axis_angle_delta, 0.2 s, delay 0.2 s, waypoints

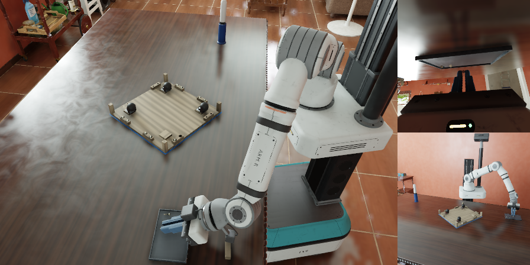R 619 391 35, 80 -26 -54, 31 95 0, 6. Base. Camera 612 829 776, -13 -72 -68, -99 17 0

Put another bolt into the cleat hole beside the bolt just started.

position: -1.3 -6.4 1.0; rotation: 0.32 0.86 -0.41 15.4; gripper: 0.4
base: 0.1 0.0 0.0
